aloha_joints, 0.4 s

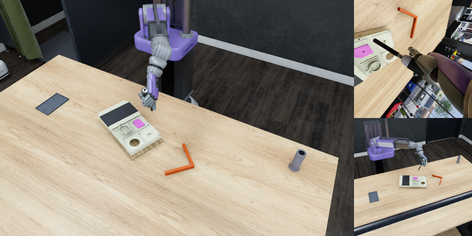R joints -36 103 179 -27 -63 -56, 730 356 239, 63 -58 -52, 38 81 -44, 0, tips 65 96 79, 22 48 90, 5 39 84, -11 37 80, -28 42 75. Torso joints 520. Base. Camera 1405 922 1021, -62 -34 -71, -50 87 1
[-0.630, 1.791, 0.179, -0.474, -1.101, -0.970, 0.00, 0.065, 0.096, 0.079, 0.022, 0.048, 0.090, 0.005, 0.039, 0.084, -0.011, 0.037, 0.080, -0.028, 0.042, 0.075, 0.520, 0.000, 0.000, 0.000]

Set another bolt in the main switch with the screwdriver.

[-0.454, 1.777, 0.155, -0.259, -1.029, -1.194, 0.00, 0.065, 0.096, 0.079, 0.022, 0.046, 0.086, 0.005, 0.038, 0.080, -0.011, 0.037, 0.077, -0.028, 0.041, 0.073, 0.520, 0.000, 0.000, 0.000]
